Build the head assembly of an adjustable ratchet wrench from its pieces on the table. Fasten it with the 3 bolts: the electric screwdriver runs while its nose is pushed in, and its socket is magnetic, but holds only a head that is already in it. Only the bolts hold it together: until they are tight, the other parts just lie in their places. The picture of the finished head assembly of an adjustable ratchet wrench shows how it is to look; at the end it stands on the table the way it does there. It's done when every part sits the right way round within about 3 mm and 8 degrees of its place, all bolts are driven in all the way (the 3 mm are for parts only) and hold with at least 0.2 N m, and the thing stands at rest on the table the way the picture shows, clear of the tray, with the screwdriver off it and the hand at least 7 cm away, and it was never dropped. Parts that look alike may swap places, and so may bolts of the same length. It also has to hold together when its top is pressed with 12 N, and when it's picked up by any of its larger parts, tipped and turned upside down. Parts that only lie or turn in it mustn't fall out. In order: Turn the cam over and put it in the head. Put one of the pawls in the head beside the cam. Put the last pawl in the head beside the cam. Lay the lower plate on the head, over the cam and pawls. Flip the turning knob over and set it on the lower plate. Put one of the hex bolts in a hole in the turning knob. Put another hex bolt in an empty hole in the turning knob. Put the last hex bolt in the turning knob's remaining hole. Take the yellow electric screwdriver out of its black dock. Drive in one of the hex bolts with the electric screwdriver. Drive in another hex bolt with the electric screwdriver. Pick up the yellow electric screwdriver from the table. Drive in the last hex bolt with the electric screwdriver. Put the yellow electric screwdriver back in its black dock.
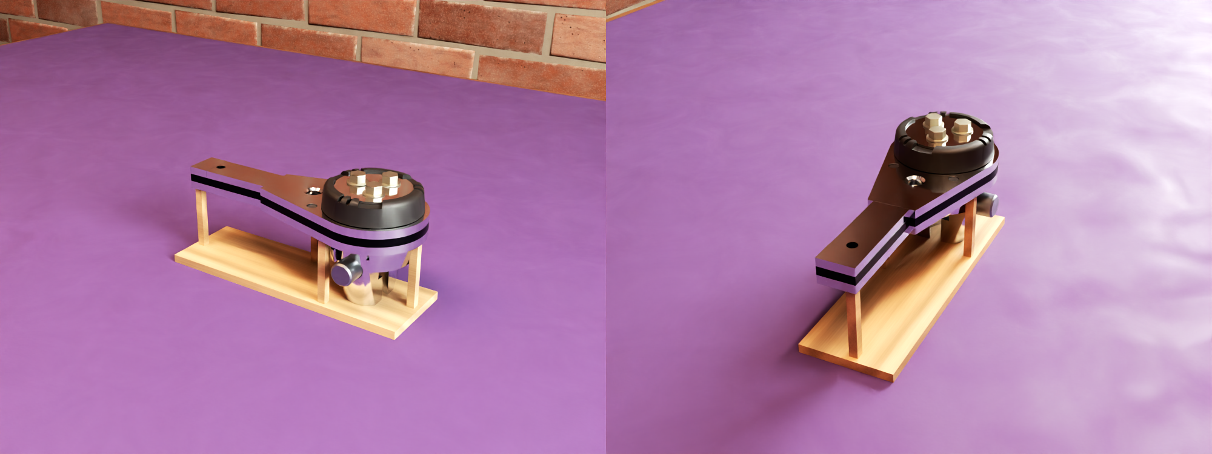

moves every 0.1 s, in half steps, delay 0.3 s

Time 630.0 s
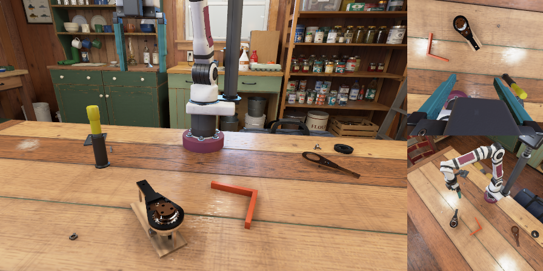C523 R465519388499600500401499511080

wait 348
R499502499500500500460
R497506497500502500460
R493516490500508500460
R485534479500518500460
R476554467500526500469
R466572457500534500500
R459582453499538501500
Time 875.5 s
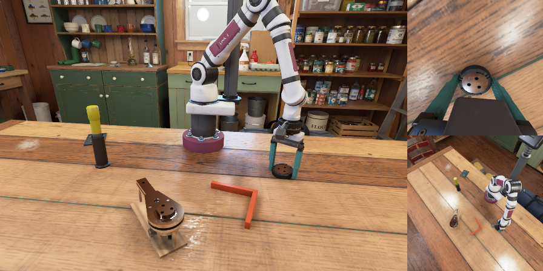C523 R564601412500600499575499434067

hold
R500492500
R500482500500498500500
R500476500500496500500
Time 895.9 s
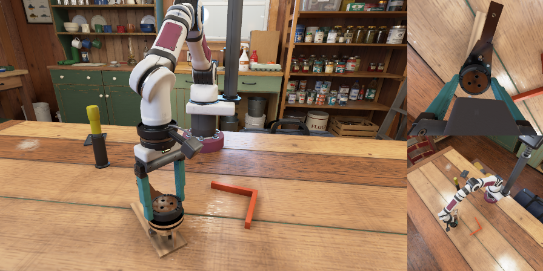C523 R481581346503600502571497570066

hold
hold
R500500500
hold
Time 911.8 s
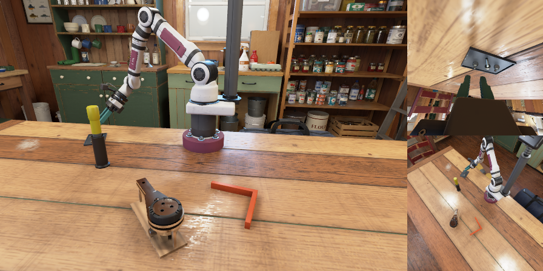C523 R382590483440569460556500417020

R500506500
hold
hold
hold
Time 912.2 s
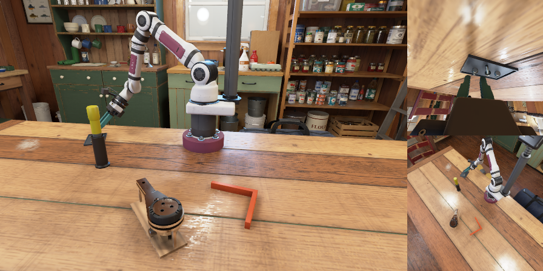C523 R382594483440569460555500417020

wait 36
R500504500
R499508501
R497516500
R497520500
R499516499
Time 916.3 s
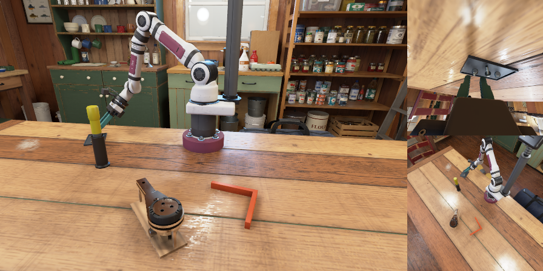C523 R382595483440569460555501417020

R500508500500502500500
R500504500
hold
hold
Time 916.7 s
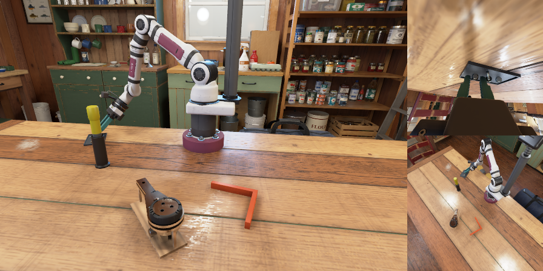C523 R382598483440569460555501417020

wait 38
R500500500500500500480
hold
hold
hold
hold
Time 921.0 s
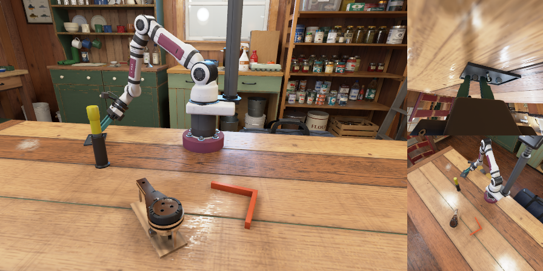C523 R382598483439569461555500416020

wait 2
R500490500
R500476500
R499466496503498500500
R497462492504494499500
R496468476511484500500
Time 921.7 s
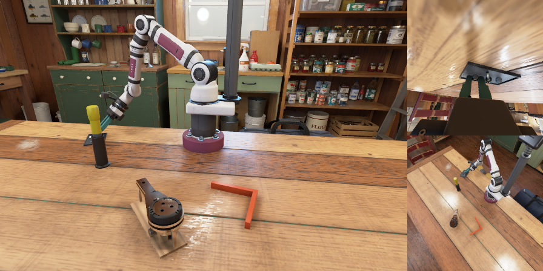C523 R382598483439569461554501416013

R495476455518470502500
R496478434525456503500
R496476419531444503500
R500474412535438504500
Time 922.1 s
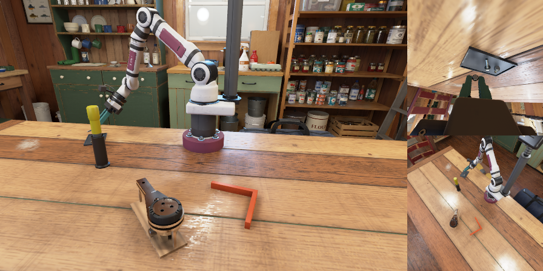C523 R381590481442571461559504419013

R505472408534434506500
R509472407530432507500
R512472407530432507500
R515472407528432509500
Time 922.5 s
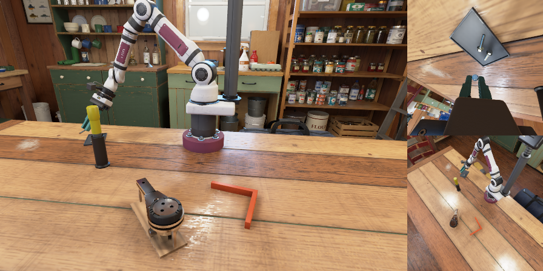C523 R380586467453578459581519444013

R517474407524430510500
R523476407521428510500
R526478410520428511500
R530478411518428513500
